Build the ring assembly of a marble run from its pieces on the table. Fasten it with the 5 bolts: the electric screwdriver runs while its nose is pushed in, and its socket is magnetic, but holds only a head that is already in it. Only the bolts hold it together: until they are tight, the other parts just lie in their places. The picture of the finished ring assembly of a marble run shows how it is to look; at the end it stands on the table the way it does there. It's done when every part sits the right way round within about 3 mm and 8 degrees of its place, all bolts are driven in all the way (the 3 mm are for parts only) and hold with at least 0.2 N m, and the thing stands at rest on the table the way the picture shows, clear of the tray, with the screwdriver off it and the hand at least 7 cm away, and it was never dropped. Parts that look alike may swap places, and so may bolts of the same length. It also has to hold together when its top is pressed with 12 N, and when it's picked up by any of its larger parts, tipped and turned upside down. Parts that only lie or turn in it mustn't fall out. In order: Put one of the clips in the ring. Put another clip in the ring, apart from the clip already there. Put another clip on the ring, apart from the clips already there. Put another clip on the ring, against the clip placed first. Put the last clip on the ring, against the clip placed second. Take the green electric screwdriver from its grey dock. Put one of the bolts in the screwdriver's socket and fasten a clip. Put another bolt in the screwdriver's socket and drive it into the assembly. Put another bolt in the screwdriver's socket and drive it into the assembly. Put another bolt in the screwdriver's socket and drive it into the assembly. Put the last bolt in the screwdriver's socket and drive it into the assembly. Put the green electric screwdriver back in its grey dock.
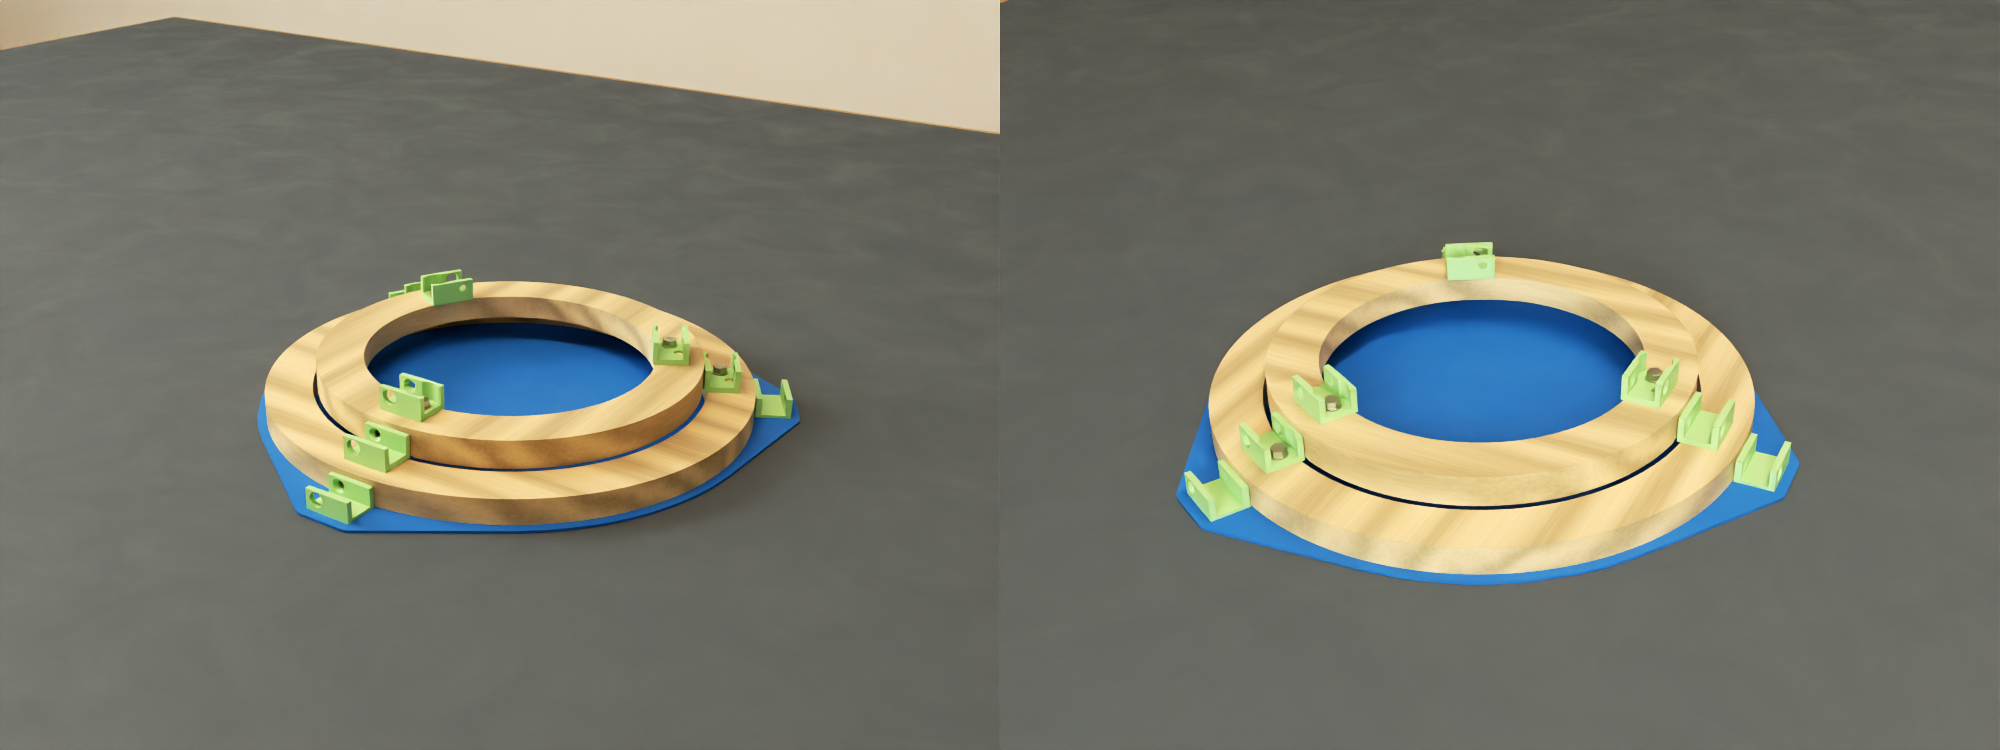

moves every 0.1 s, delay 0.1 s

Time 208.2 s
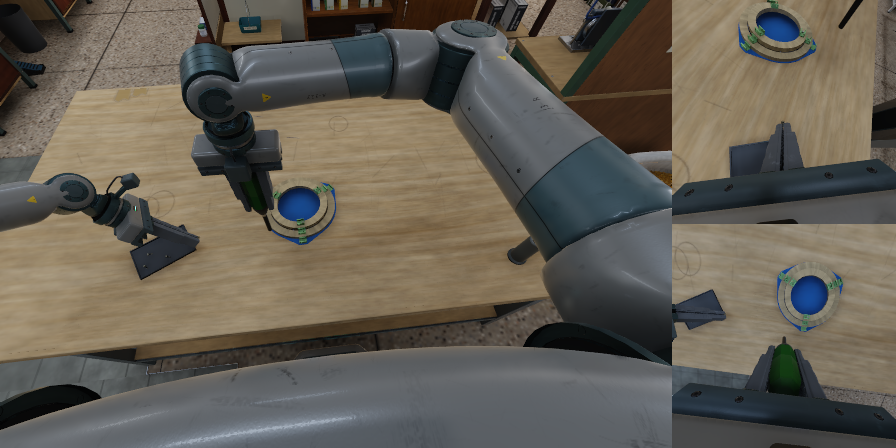C560 R463624333499600500599501511034e546561350 L416668334562579506546471416002e343568266

L562485496521514465500
L561484496522512465500
L560484496523510466500
L559485497523508468500e521558498
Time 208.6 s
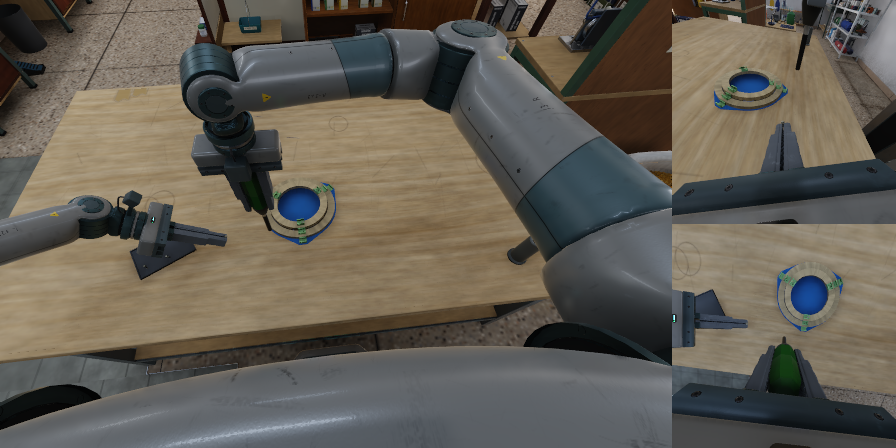C560 R463624333499600500599501511034e546561351 L437663333588547509521479404002e346584263

L555486498521506472500
L551487499518504476500
L544489500514502483500
L535491500509501489500
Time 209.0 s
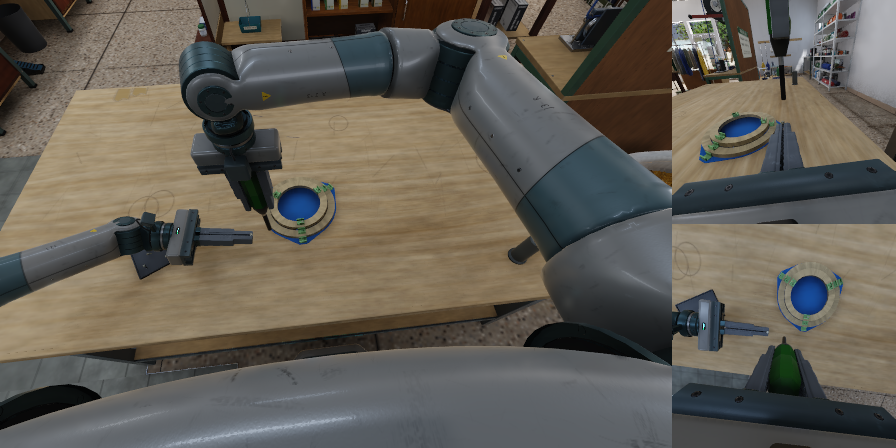C560 R462623333499600500599501511034e546561350 L455658333598516511512497401002e353600263

L525492500505500494500
L517494500
L510496499
L505497499
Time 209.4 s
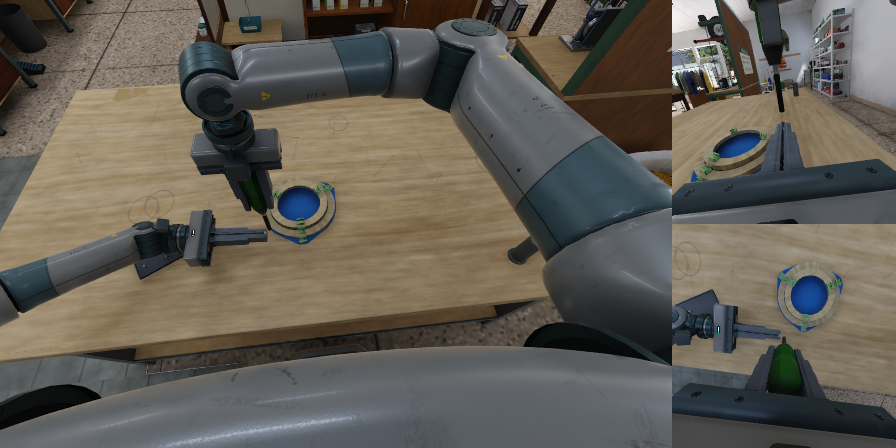C560 R462623333499600500599501511034e546561351 L460656334599512512512500401002e356604264

hold
hold
L501499499
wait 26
R500498499
R498499499
R496500499
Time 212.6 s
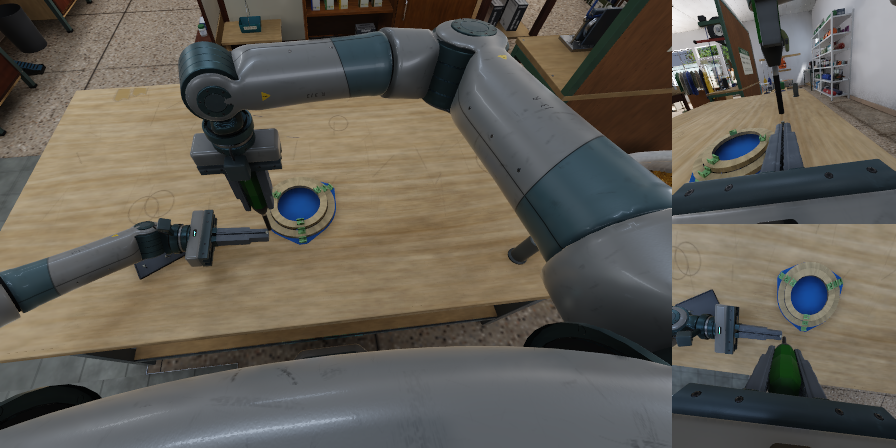C560 R462623333499600500599501511034e546561350 L460656334599512512512500401002e356604264

R495501499
R496501499
R497501499
R499501498
